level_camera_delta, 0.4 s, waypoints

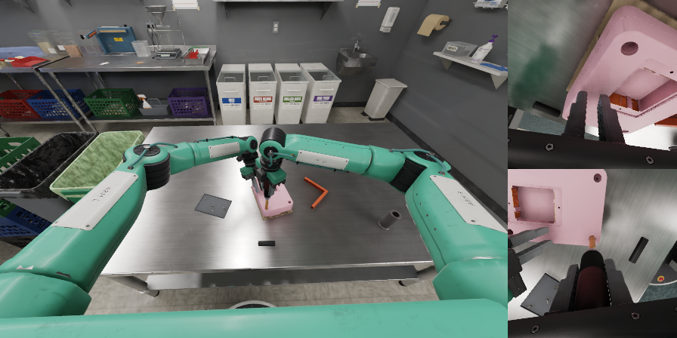R 53 510 394, -1 100 -1, 53 0 -85, 30. L 26 623 481, 27 87 -42, 85 0 53, 14. Base. Camera 709, 0 72 70, 100 0 0

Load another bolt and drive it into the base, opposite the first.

R501505501500500500480 L500500500 B500500500
